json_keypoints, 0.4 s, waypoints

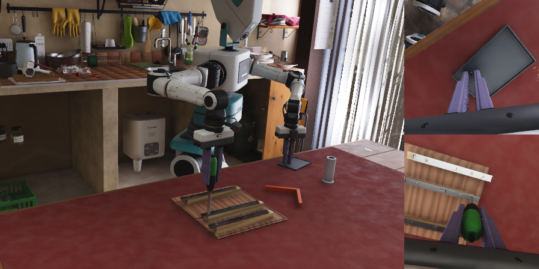R 219 -697 158, 0 -1 -100, -54 -84 1, 30. L 387 -28 19, 0 0 -100, 86 52 0, 11. Base. Camera 569 -1942 702, -28 91 -29, 95 31 5
{"right": {"points": [218.8, -695.1, 277.8, 232.8, -675.4, 157.6, 205.4, -717.7, 158.0]}, "left": {"points": [386.5, -27.7, 139.4, 399.9, -20.1, 19.4, 373.1, -36.2, 19.5]}, "base": [0.0, 0.0, 0.000]}

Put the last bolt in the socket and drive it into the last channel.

{"right": {"points": [219.0, -695.4, 273.0, 230.9, -678.9, 153.1, 209.0, -712.8, 153.0]}, "left": {"points": [389.2, -30.7, 145.8, 402.4, -22.7, 25.8, 375.7, -38.8, 25.8]}}
